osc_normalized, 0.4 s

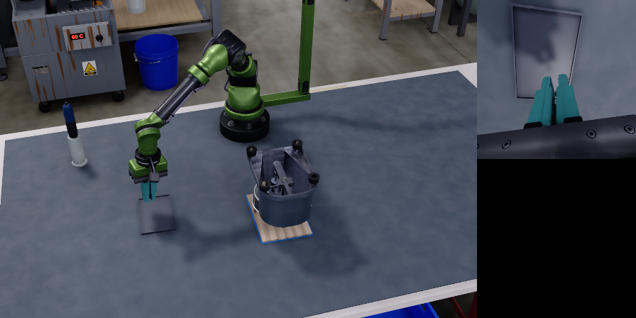R 330 -366 65, 1 -9 -100, 24 -97 9, 8. Camera 1641 -423 1209, -76 19 -62, 25 97 -2

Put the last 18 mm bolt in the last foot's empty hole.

[0.077, 0.172, 0.307, -0.234, 0.107, 0.771, 1.00]
